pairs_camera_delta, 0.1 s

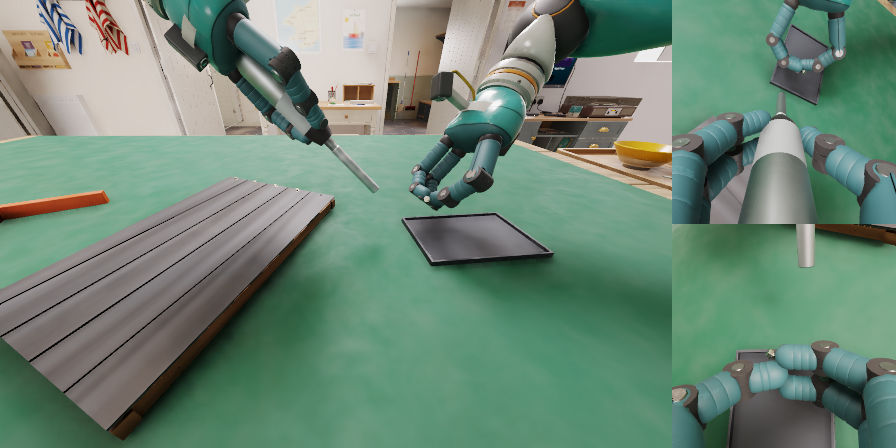R 116 -24 284, -54 84 11, -18 -24 95, 0, tips 0 -6 128, 12 3 130, -12 3 130. L -29 -113 245, 72 61 33, 31 15 -94, 19, tips 0 18 145, 12 -17 146, -12 -18 146. Base. Camera 175, 0 -84 -54

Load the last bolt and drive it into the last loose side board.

R: position x=-9 y=+1 z=+5 rotation rx=-10.5 ry=+12.5 rz=+4.5 thumb thumb_x=+0 thumb_y=+1 thumb_z=-1 index index_x=+0 index_y=-2 index_z=-1 middle middle_x=+0 middle_y=-1 middle_z=-1 | L: position x=+0 y=+0 z=+0 grip=-15 thumb thumb_x=+0 thumb_y=-27 thumb_z=-13 index index_x=+0 index_y=+24 index_z=-11 middle middle_x=+0 middle_y=+24 middle_z=-11 | base forward=+0 left=+0 turn_left=+0.0
